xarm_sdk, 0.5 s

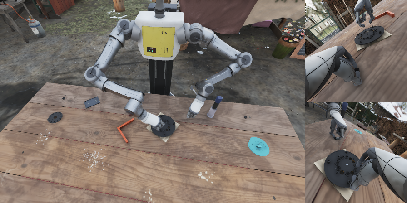R 588 58 54, -10 11 -99, 21 97 9, 18, tips 16 27 122, 17 75 124, 7 47 80, -11 44 71. L 447 276 8, 4 -14 -99, -94 33 -9, 4, tips 17 -35 122, 19 -64 124, 7 -47 72, -10 -45 64. Base. Camera 1037 129 870, -62 -12 -78, -17 99 -2
right.set_servo_cartesian([588.3, 57.5, 54.0, 174.9, -7.0, 168.5])
right.set_gripper_position(148)
right.move_thumb(15.7, 26.5, 122.1)
right.move_index(17.4, 74.6, 123.8)
right.move_middle(6.6, 46.9, 80.0)
right.move_ring(-10.7, 43.6, 71.2)
left.set_servo_cartesian([447.1, 275.9, 7.7, -174.9, -6.6, -109.9])
left.set_gripper_position(36)
left.move_thumb(17.2, -35.2, 121.7)
left.move_index(18.9, -64.2, 123.8)
left.move_middle(6.8, -47.2, 71.8)
left.move_ring(-10.4, -44.9, 64.4)
base.move(0.0, 0.0, 0.0)

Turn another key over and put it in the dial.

right.set_servo_cartesian([578.2, 14.5, 70.9, 175.0, -7.0, 166.4])
right.set_gripper_position(144)
right.move_thumb(15.5, 26.5, 122.1)
right.move_index(16.9, 74.2, 123.7)
right.move_middle(6.8, 47.0, 79.7)
right.move_ring(-10.6, 43.7, 70.9)
left.set_servo_cartesian([449.0, 270.0, 25.1, -175.0, -6.6, -109.9])
left.set_gripper_position(0)
left.move_thumb(18.2, -40.4, 120.7)
left.move_index(19.8, -58.2, 122.1)
left.move_middle(6.8, -47.2, 72.1)
left.move_ring(-11.4, -44.9, 63.4)
